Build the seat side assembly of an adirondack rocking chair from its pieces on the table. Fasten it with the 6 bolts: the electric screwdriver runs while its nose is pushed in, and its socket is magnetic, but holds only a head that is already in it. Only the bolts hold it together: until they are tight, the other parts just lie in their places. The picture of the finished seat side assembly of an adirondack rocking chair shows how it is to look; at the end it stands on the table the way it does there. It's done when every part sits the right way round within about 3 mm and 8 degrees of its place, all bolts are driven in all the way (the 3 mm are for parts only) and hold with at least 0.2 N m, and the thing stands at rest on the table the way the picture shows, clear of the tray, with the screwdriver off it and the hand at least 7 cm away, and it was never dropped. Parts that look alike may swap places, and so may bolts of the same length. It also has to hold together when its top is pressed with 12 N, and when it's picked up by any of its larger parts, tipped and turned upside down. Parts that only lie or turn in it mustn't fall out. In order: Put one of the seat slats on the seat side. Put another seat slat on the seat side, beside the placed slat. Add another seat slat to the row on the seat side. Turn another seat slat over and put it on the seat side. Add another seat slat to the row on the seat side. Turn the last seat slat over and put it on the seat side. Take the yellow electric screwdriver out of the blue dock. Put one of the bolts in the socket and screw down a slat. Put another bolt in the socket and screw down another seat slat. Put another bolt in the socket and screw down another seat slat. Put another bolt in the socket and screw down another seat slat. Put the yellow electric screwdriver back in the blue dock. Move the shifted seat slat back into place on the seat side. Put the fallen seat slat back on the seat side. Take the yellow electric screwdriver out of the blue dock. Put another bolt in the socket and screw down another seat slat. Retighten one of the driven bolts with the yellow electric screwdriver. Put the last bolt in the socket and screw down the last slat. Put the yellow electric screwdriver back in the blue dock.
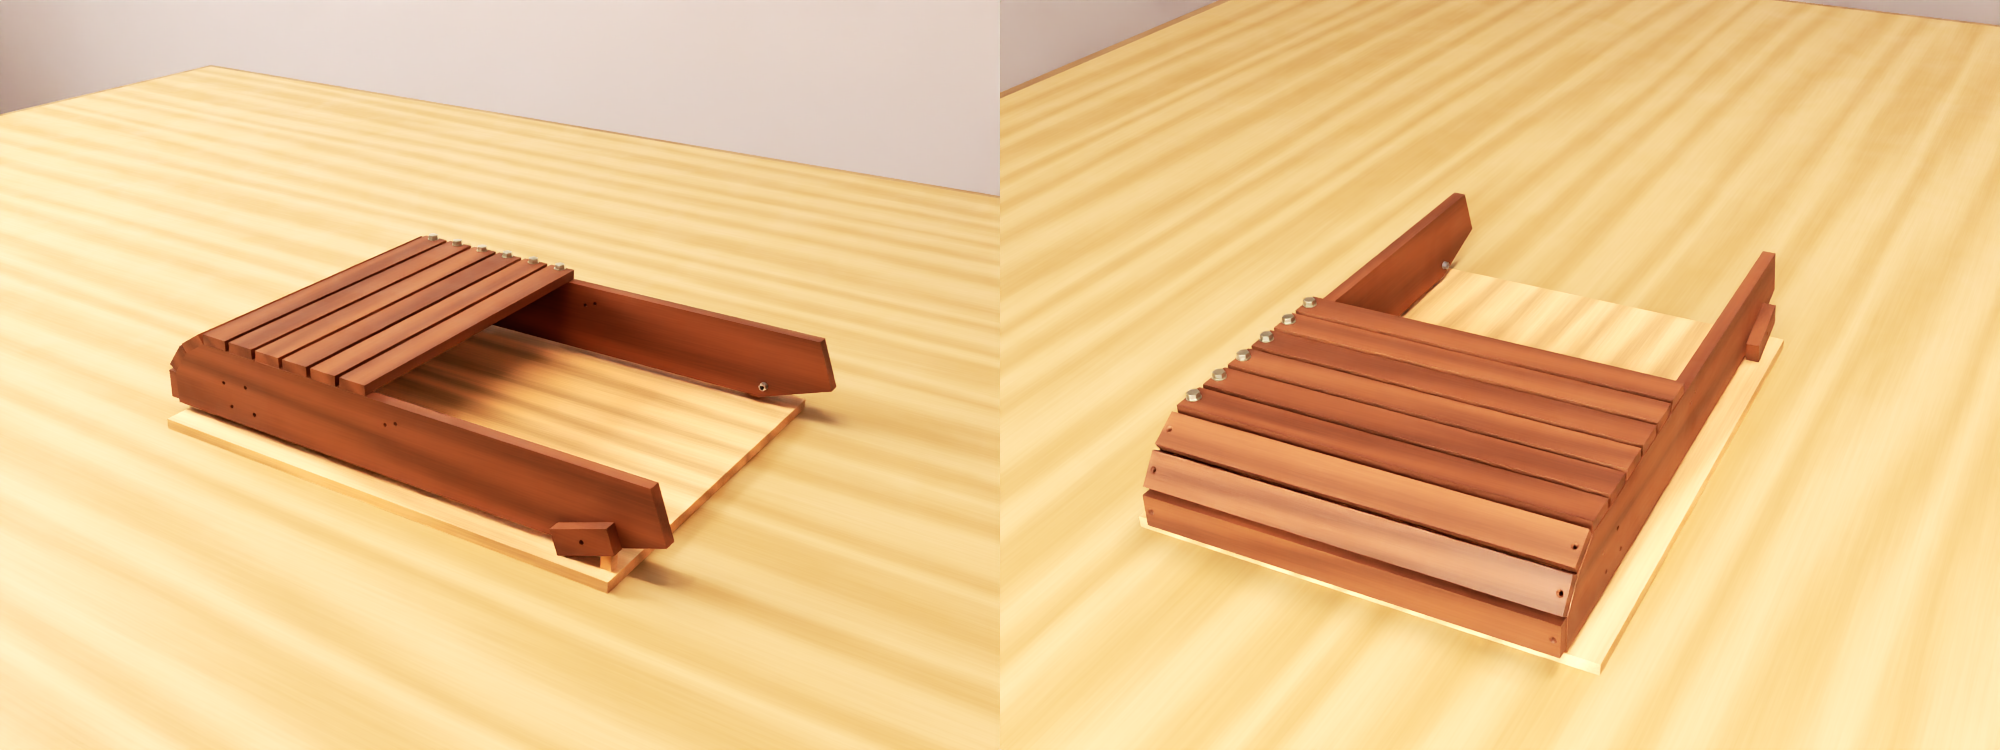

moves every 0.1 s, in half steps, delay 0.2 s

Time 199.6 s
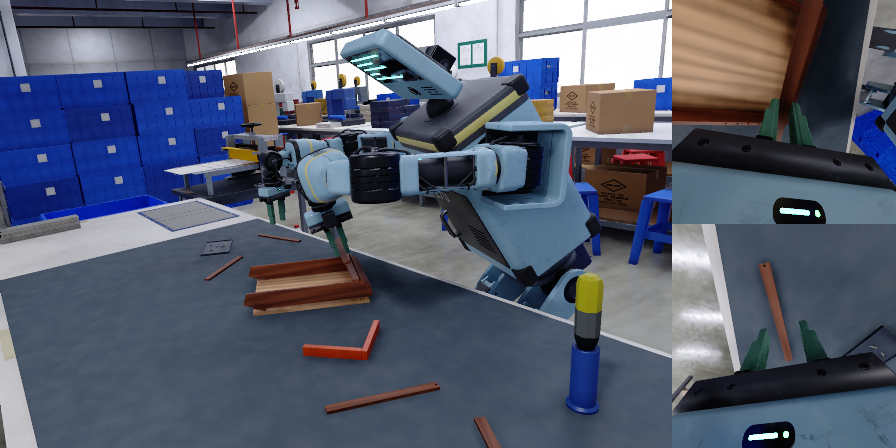C516 R443613675501600500442500419041e515553699 L499605550528596503595472512015e518544480

L496532509
L497520505
L498508502
hold
hold
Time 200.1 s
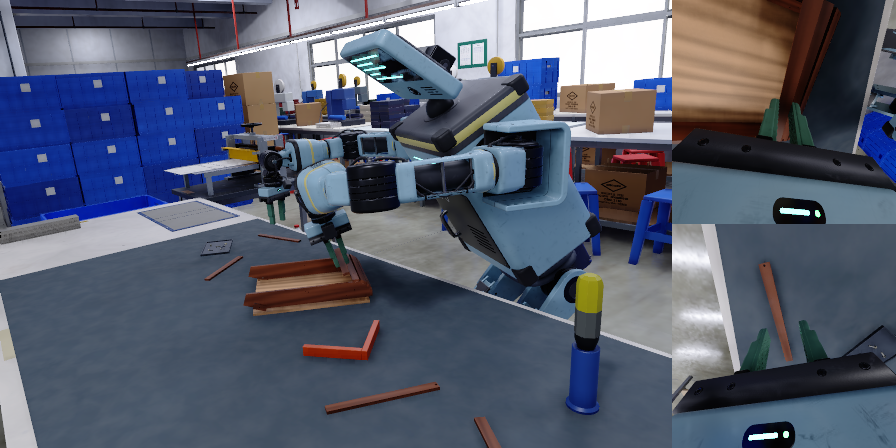C516 R443613675501600500442500419041e515553699 L498612552528596503595472511015e517549482

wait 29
R500500500500500500497
R502508502500500500507 L500502498
R507520503500500500493 L501504494
R511534506 L502506491
R514546509500502500497 L502508491
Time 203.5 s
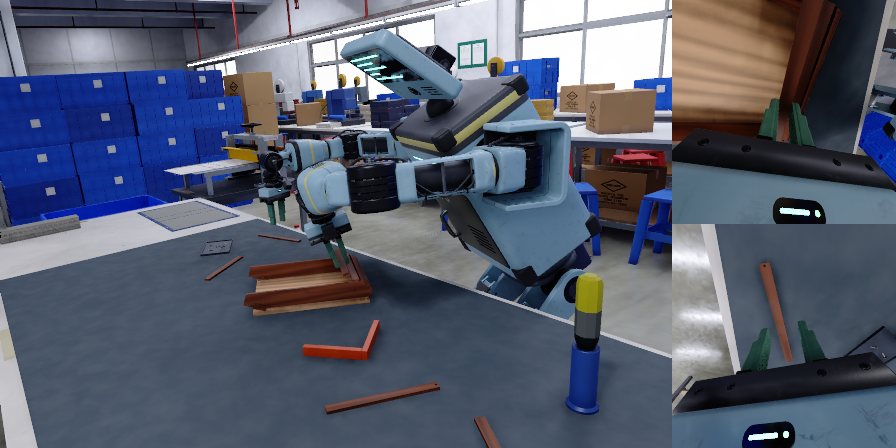C516 R443614675501600500442500419036e516553699 L498613552528596503595472511015e517549482

R512546508 L503508493
R509540502 L502508498
R504532499 L502508500
R502526502 L500506500
R500516500 L500504500
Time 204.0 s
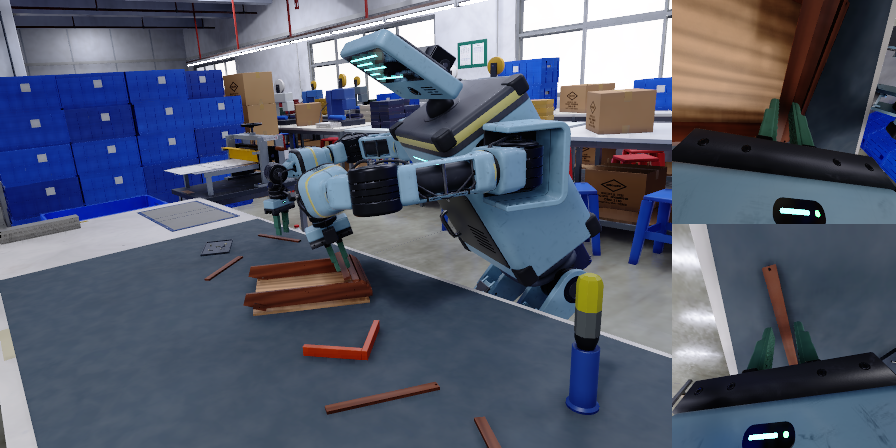C516 R446626676501600500441501419028e518557700 L499615550528596503595472511015e517550480

R500510500 L498504500
R500506500 L500504500
R498504502
R498504500
L500500498
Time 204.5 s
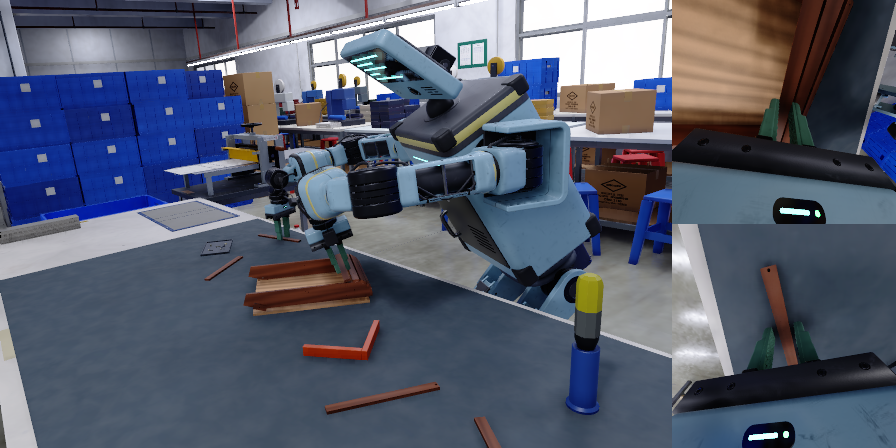C516 R446629676501600500441501419028e517558700 L499616550528596503595472511015e517551481

hold
R500500500500500500480
hold
hold
hold
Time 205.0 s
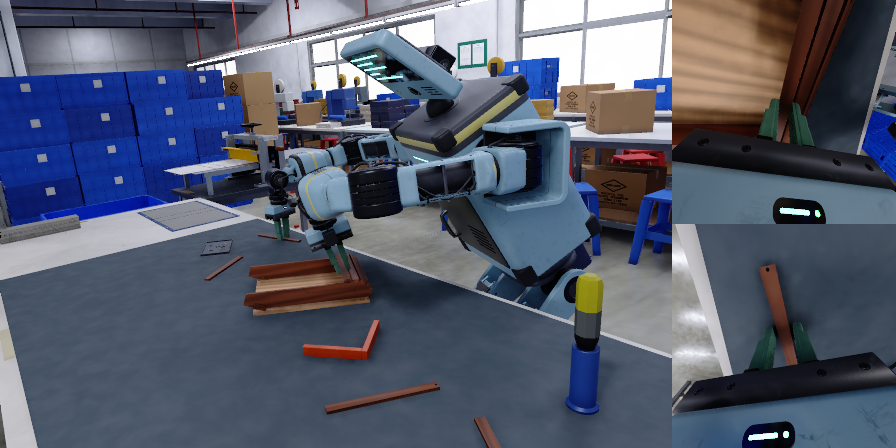C516 R446629676501600500441500419018e517558699 L499616550528596503595472511015e517551480

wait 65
L502500500500502500515
L502500500500502500507
L500500500
hold
R500494500 L500496500
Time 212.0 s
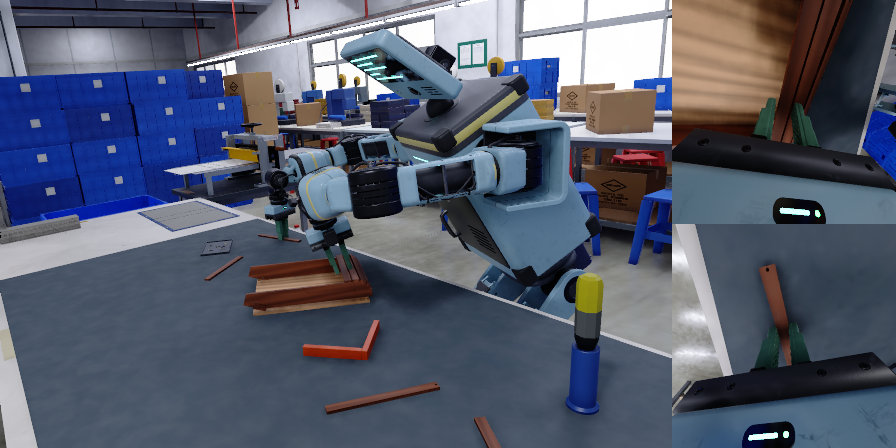C516 R446629676501600500441500419015e517558699 L499616550528596503595472510022e517551480

R498480500 L500482500
R498464500 L498466492e503476493
R500446502 L497450478
R502432498500502500500 L495450456501504504503
R502426491502504500500 L488468427502506508500
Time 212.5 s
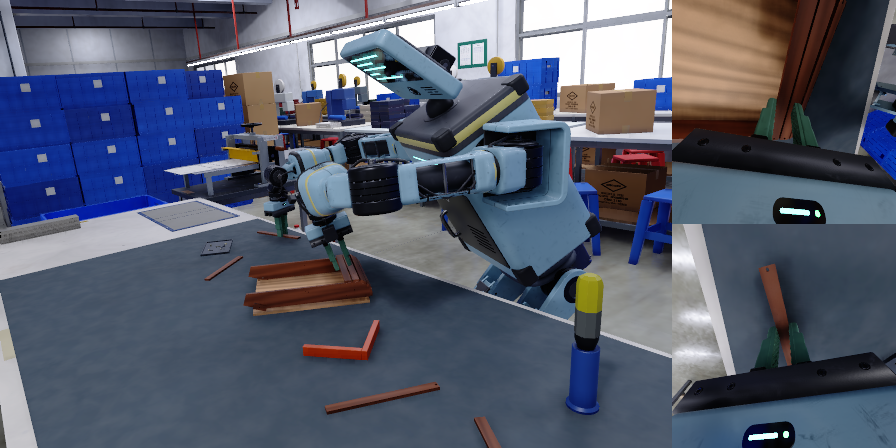C516 R445625676501600500441500419015e517557700 L499612549528596502595472510022e518548480

R507430478501514496500 L483488403502508510505e538486428
R520446453500534492500e490482494 L481498396502510508500
R533464427501550487500 L483500395500510508500
R538478412501560484500 L482498398500508510500
R545500404504566481500 L485508395500508510505
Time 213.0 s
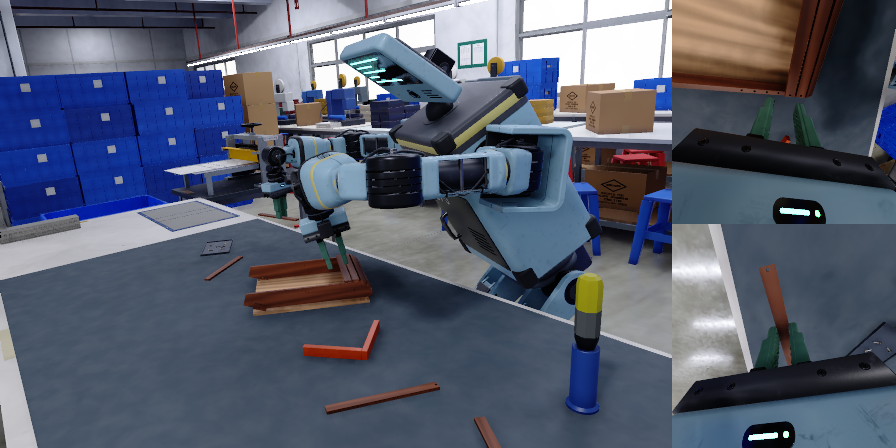C516 R448608671503600501431503428015e517553700 L496605529522598502597478504028e526543464

R540498401506568482500 L481500396500510510500
R539498406506566482500 L484500397500510510503
R537496416509562484500e469498472 L481500396498510511500
R532496432507550486500 L482500398498510511500e549500461
R522496450506534490500 L482500398500508510500
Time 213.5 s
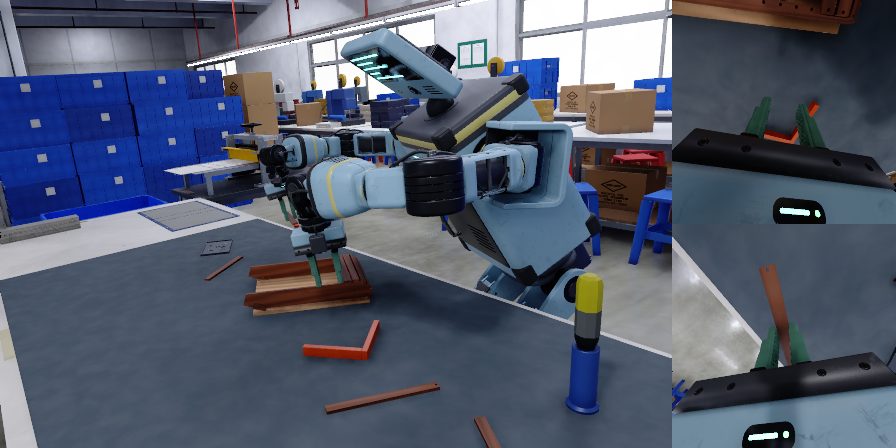C516 R459605646518598499404518480015e510552694 L491605500512599502599488495036e541543447

R512496471503520493500 L482498399500508510505
R506498489 L485500403498508509500
R502502498 L488500415498508509500e533498483
Re500496498 L491498441499506506500
L493496469499502504500
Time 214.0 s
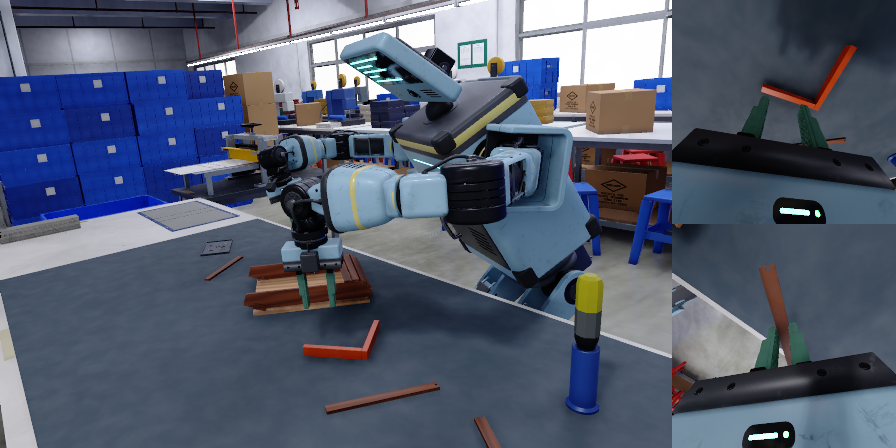C516 R464604634526597497404526509015e505552689 L486605472503600501599497487041e554545438

L497502486
hold
hold
hold
hold
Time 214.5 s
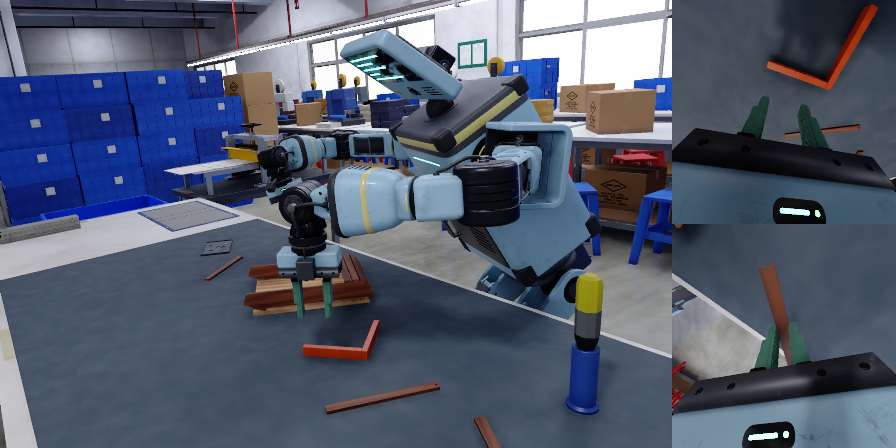C516 R464604634526597497404526509015e506552689 L485604463500600500599500484041e557545436

B500500504
B500500517
B500500535
B500500549
B500500555
B500500551
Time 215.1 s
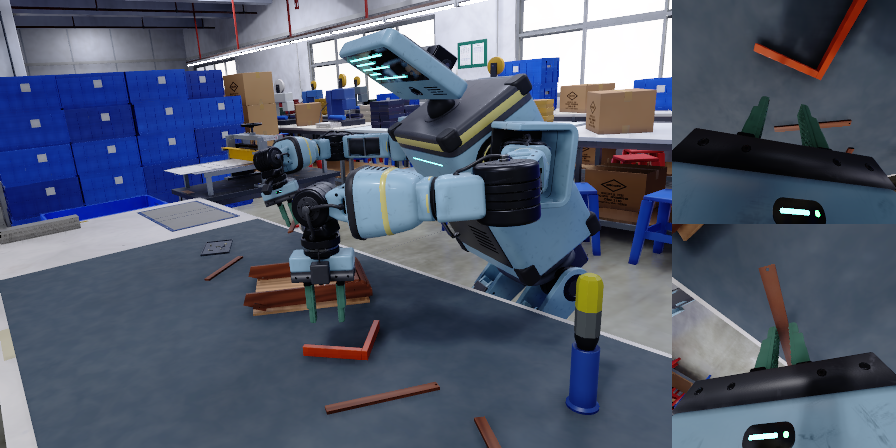C516 R459604621526597499403526500015e495552680 L496605453500600500600500494041e570545433

B500500538
B500500520
B500501505
B499505499
B498510498
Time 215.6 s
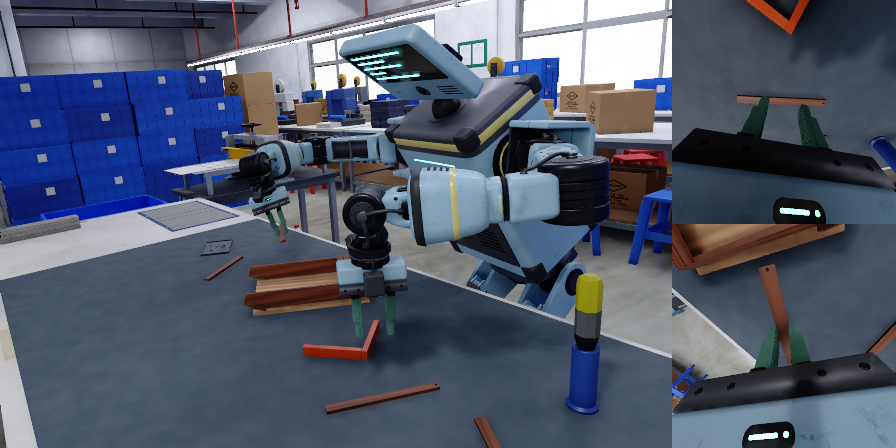C516 R455604604526597503404526488015e484552667 L511605442500600500600500506041e587545431

B496515499
B495520500
B495524501
B495527500
B494530500
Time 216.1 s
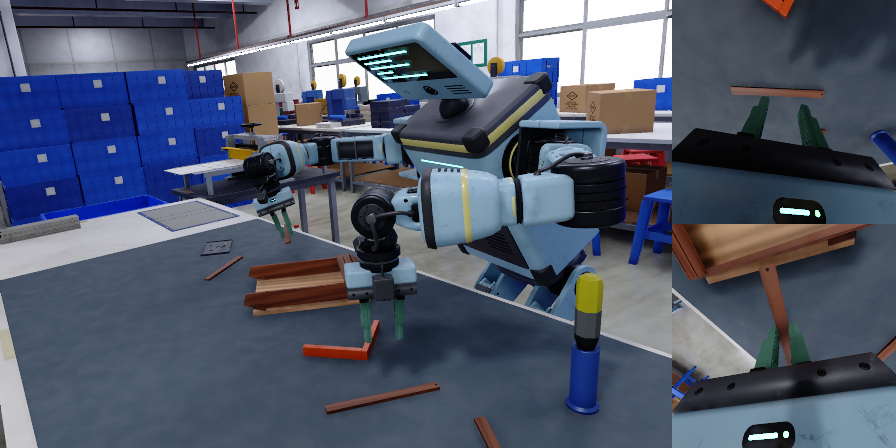C516 R460604599526597502404526489015e488552662 L515604436500600500600500505041e591545426

B493532500
B492534500
B492536500
B492537500
B492537500
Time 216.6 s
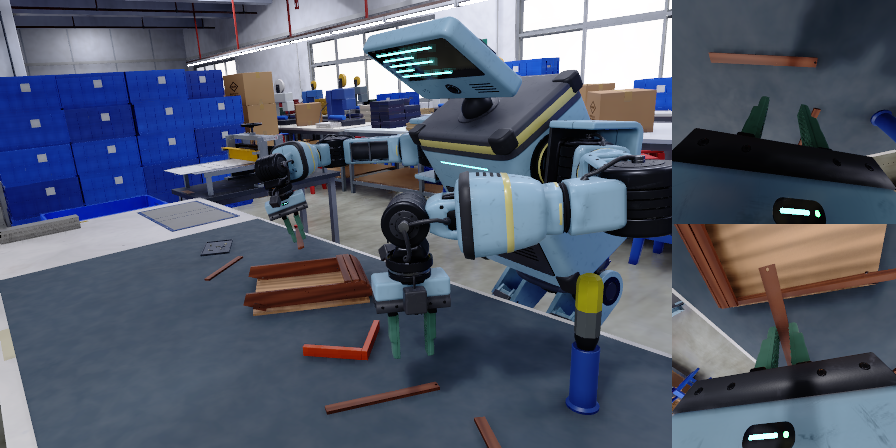C516 R472604583526597502404526489015e501552645 L527604420500600500600500505041e603545409

B492536500
B492535500
B493533500
B493531500
B494528500
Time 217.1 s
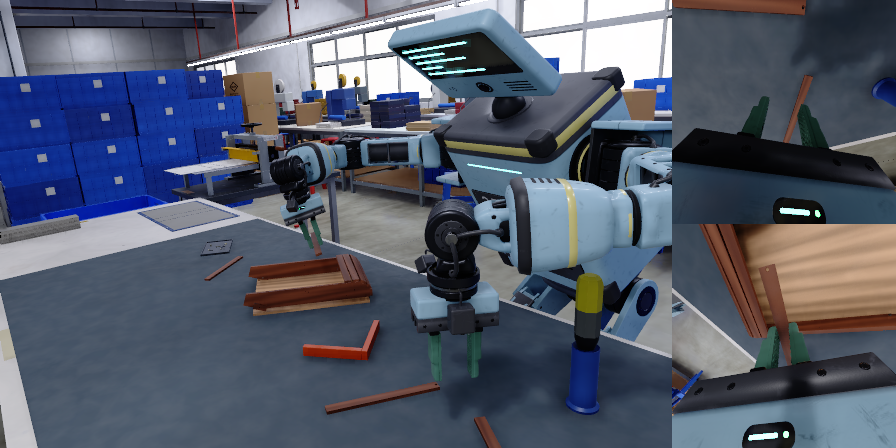C516 R483604568526597503404526489015e511552632 L538605405500600500600500505041e613545395

B495525499
B495522499
B496518500
B497513500
B498508500
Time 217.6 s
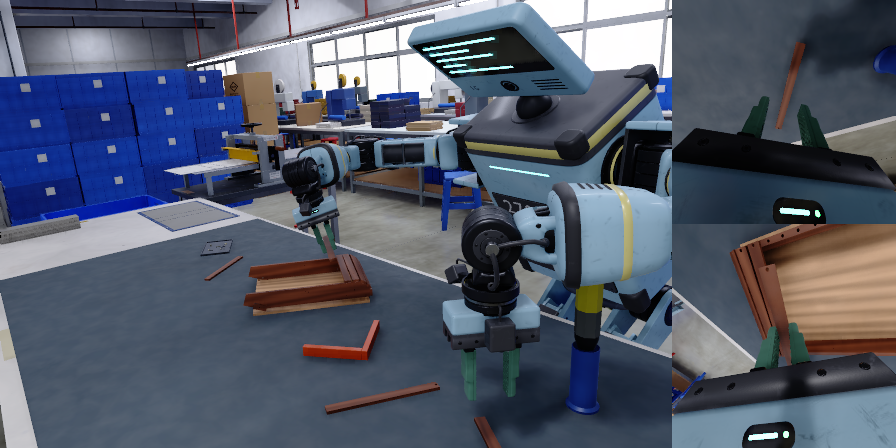C516 R492604556526597503404526489015e520552620 L547605394500600500600500505041e622545383

hold
hold
hold
hold
hold
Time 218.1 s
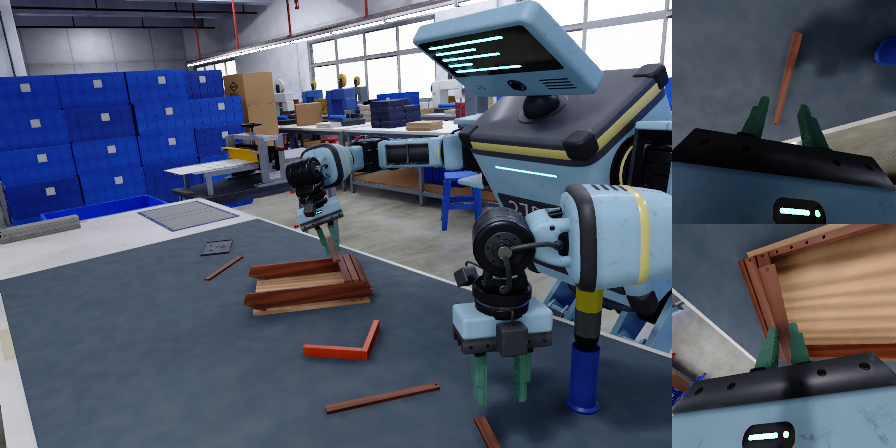C516 R493604554526597502404526489015e522552617 L548605392500600500600500505041e625545380

hold
hold
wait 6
R500506498 L502508500
R499516496 L504516499
R501528494 L505528495
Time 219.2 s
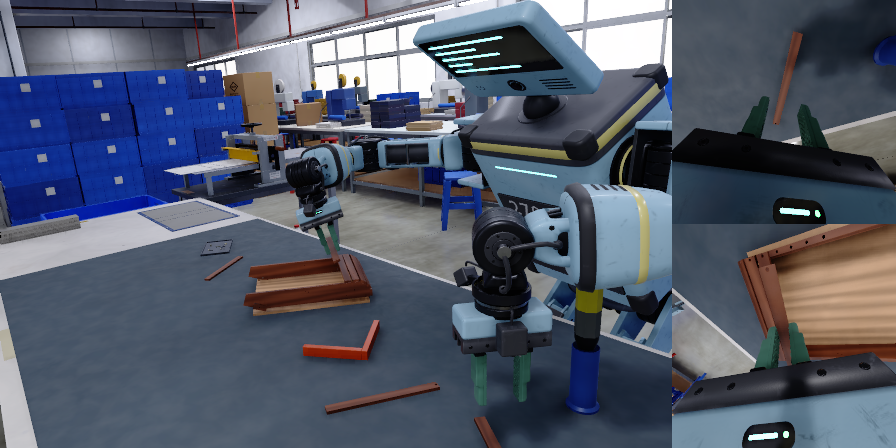C516 R493604554526597502404526489015e522552617 L549605391500600500600500505041e625545380

R502536491 L505536493
R502534491 L505534495
R501522494 L503522497
R499512496 L502510500
hold
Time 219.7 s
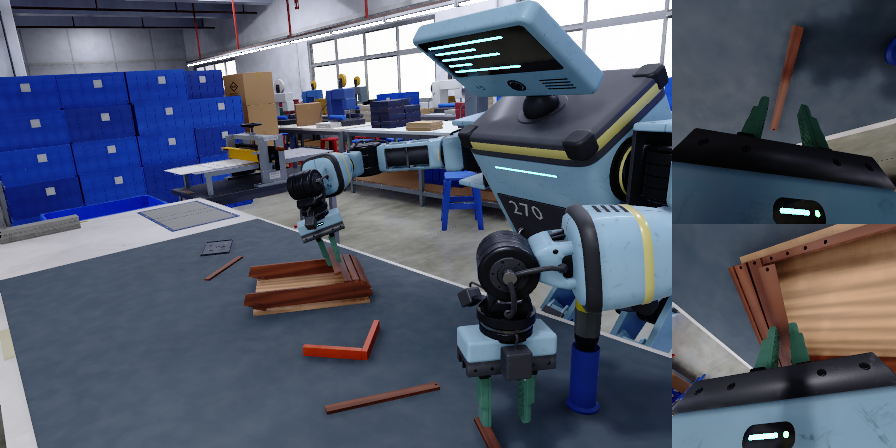C516 R493612552526597503404526489015e522555615 L550612390500600500600500505041e625548380

R500500500 L500500500
hold
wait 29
L500500500500500500497
R502502498 L500510502
R503504495 L500522502500498500492
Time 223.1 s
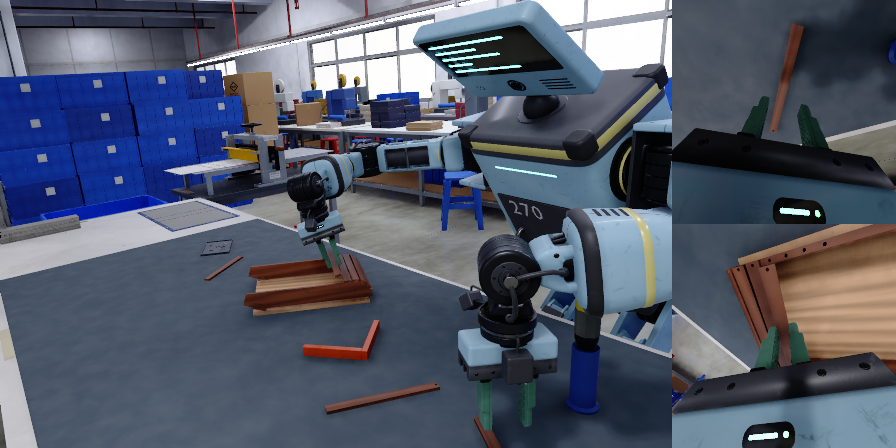C516 R493613552526597502404526489015e521555615 L550613390500600500600500505041e626549380

R502506491 L497536503
R502506489 L494546501500500500497
R502508491500502500500 L494546501
R501508496 L500540500e494510501
R500508500 L502532500
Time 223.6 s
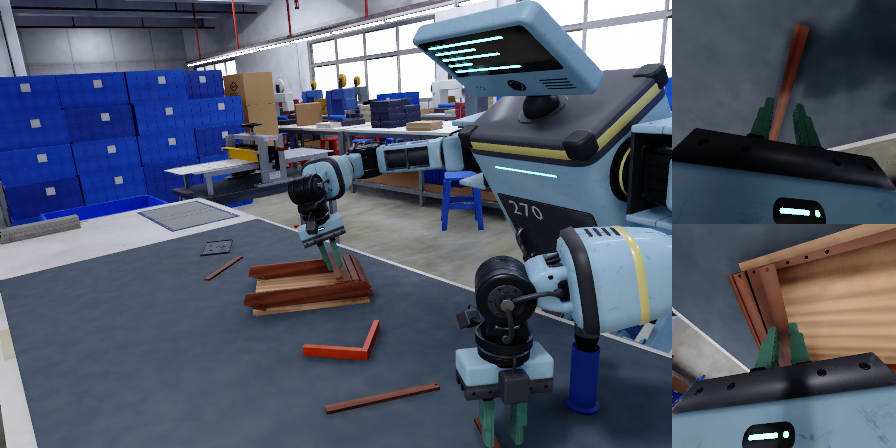C516 R494614550526597502404526489015e521556614 L549623391500600500600500506028e624553380

R500506502 L500524498
R500504500 L498514498
L498508500
R500502500 L500506500
L500506500
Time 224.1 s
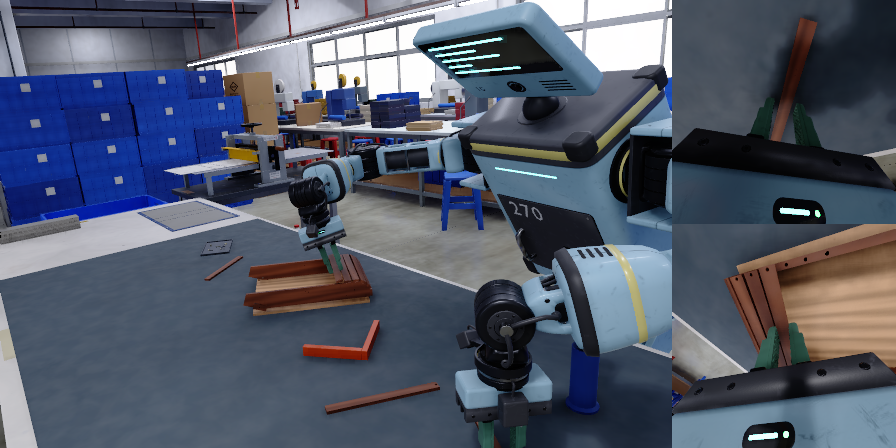C516 R494616550526597502404526490015e521557614 L549629391500600500600500506028e623554381

hold
R500500502
L502500500500500500480
hold
L500500500
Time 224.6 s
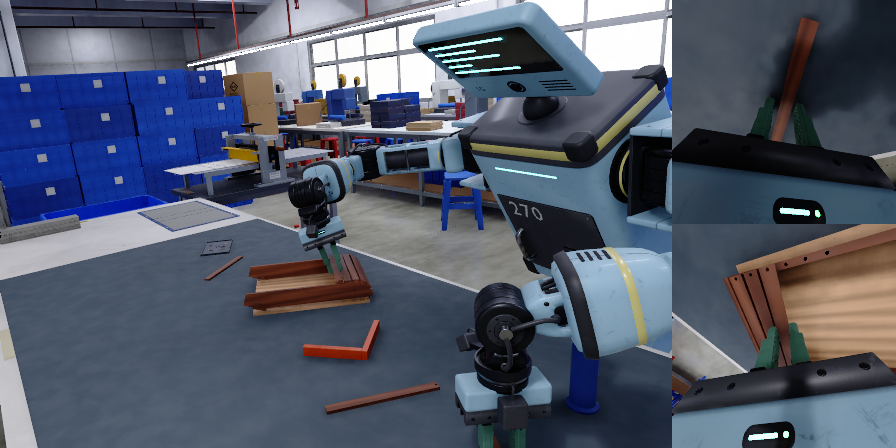C516 R494616550526597502404526490015e521557614 L549629391500600500600500506021e623555381

hold
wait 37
R500500500500500500514
R500500500500500500507
hold
hold
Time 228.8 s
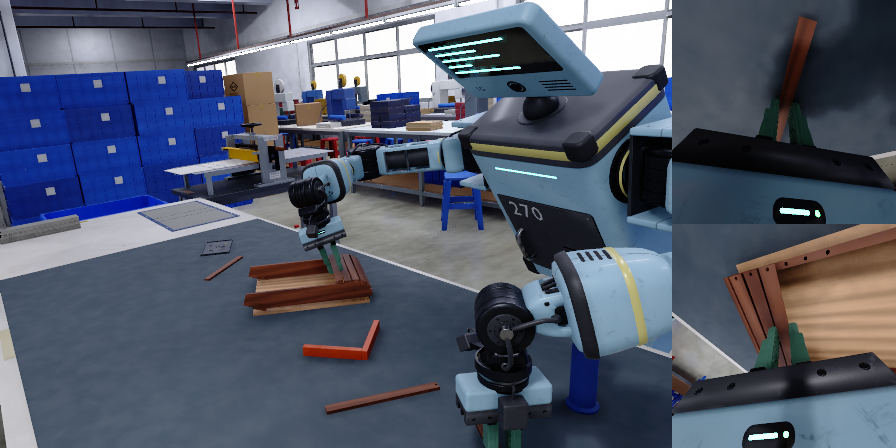C516 R494616550526597502404526490021e521557614 L549630391500600500600500506015e623555381

hold
R502492500 L502490500
R502482500 L502476500
R503466495496498501500 L500454500
R504450491492494500504e501478504 L500438500
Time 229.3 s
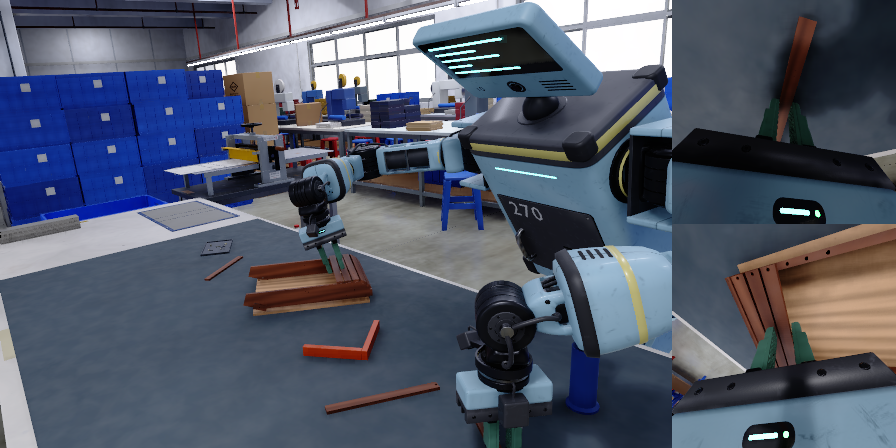C516 R494615550526597502404526490022e521557614 L549628391500600500600500506015e623554380

R510442479483484498500 L501428504500498500500
R518442468472476496500 L500426508502496502500
R525444456462470496500 L494424522511488504500
R530442449454464498500 L488418539520476506500e506472499
R533440444449458499500e507500513 L486422558530462508500
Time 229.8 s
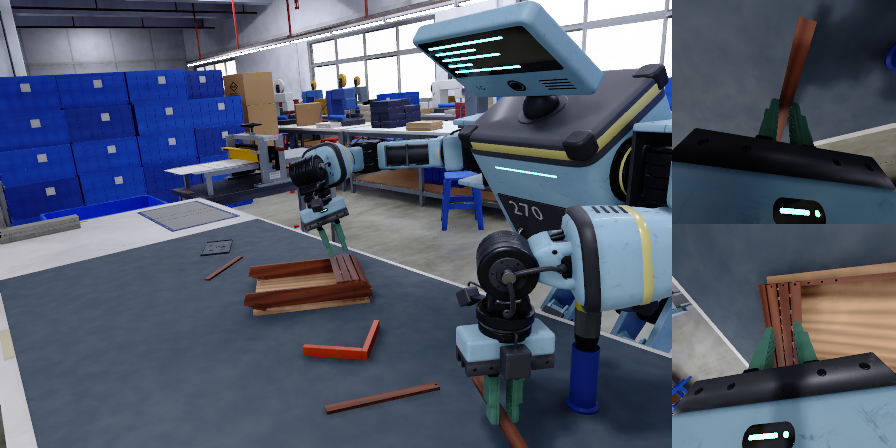C516 R497601544528596490407524472026e522553616 L549610392499600501600501508015e625549380

R534440441445458502503 L486430575541450508500
R537436437442460506500 L483432583548444506500
R539438436441462509503 L484434585553444501500
R538434441439464513500 L482432588556446496500
R537432445440466517500 L480430588558448494500e510498498
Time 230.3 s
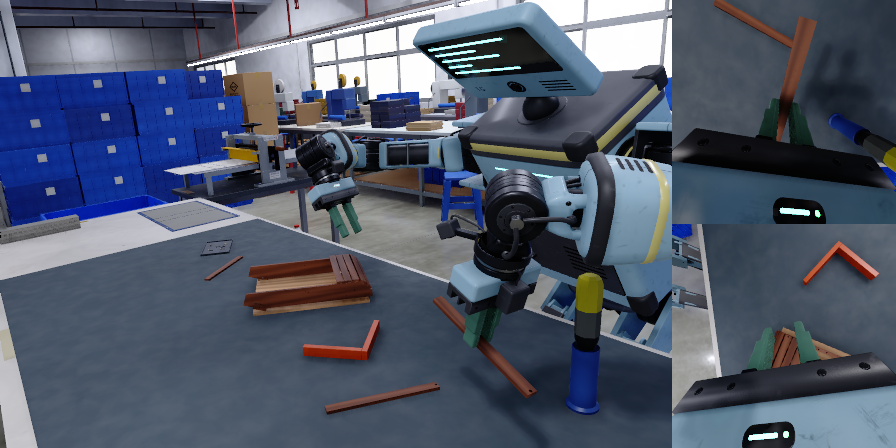C516 R507584528536583457426497433032e523553618 L545590410485594532587497549015e628544379

R539432442441468519500 L482428588559450489500
R538434439439472521504 L484428585560454485500
R536434439438474524500e501518496 L481430584563458480500
R532434442438478526500 L479430584565462478500
R534434441438482528500 L481428584566466475500
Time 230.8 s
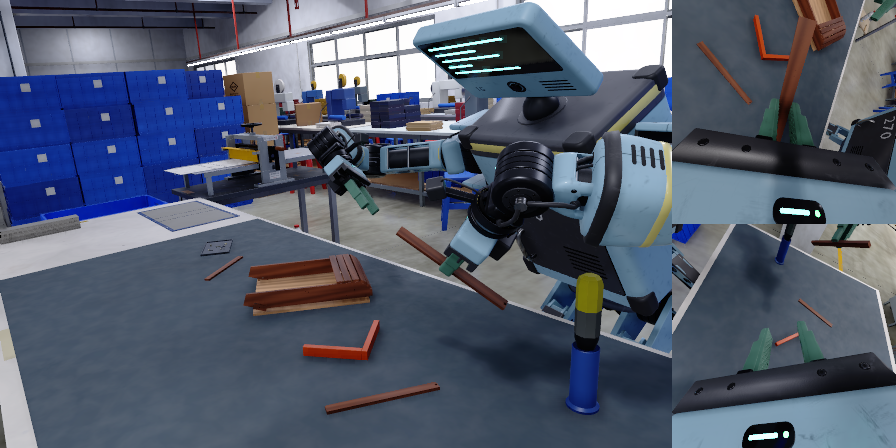C516 R518566512541556428453445431036e524558619 L541570434470569566555455571015e631544379

R537438445439486530504 L485432581568470473500
R536436447441490531500 L483426581567476471500e482530504
R534438450443492531500 L481426584567482469500e467548507
R527446455451496527500e488536466 L482432578563488470500e460560513
R520456461458498521500 L488442566556492474500e460564515
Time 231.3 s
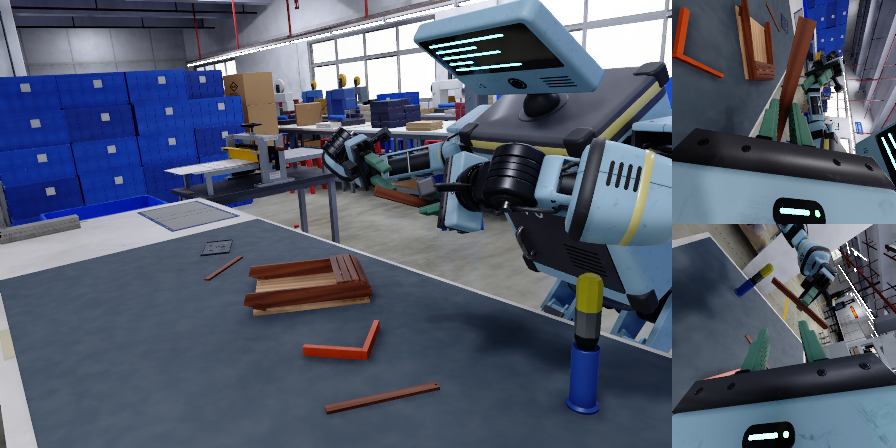C516 R527548496542521412484406469040e523565614 L536550457461529587520410539015e628548379

R514462472469500517500 L492452547541494481500e470550515
R511482483480502511505 L492474528526498488500
R507490492 L495486513513500495500e486522509
R503500497496500501500
R500500500500500500497
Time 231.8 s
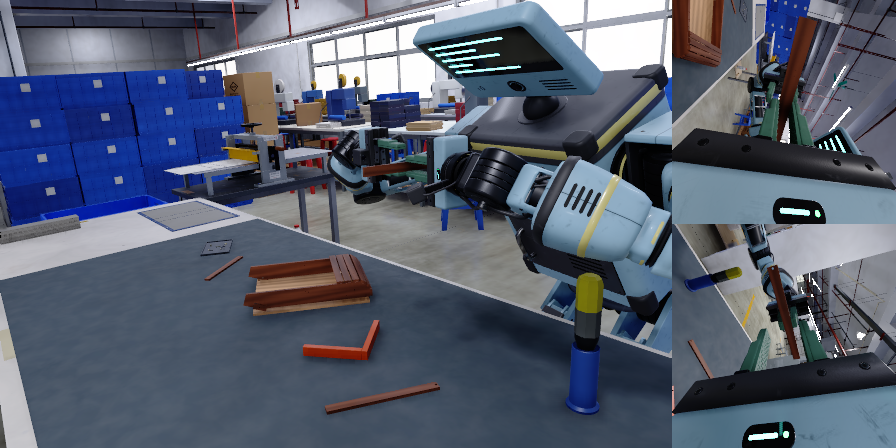C516 R532538489541501409500400499045e521573606 L533538470459501591500400501015e618562383

hold
hold
hold
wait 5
B500498501
B500494502
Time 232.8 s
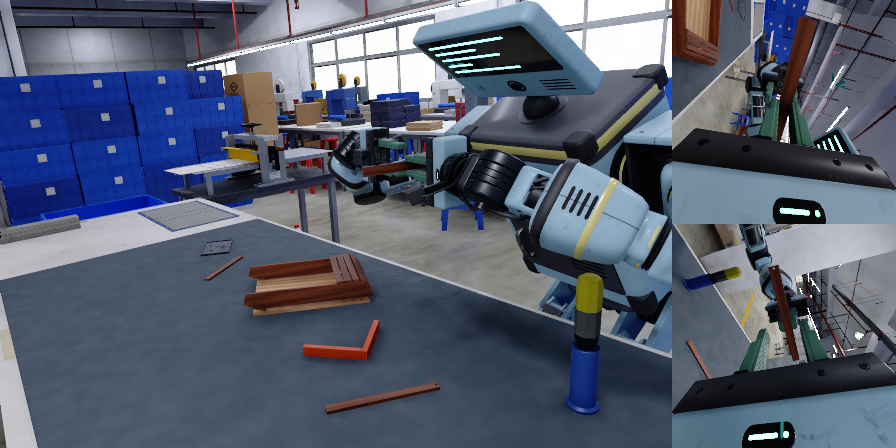C516 R532538489541501409500400500042e521573606 L533538470459501591500400501015e618562383

L498500502 B500490504
B499486506
B499482508
B499478509
B499475511
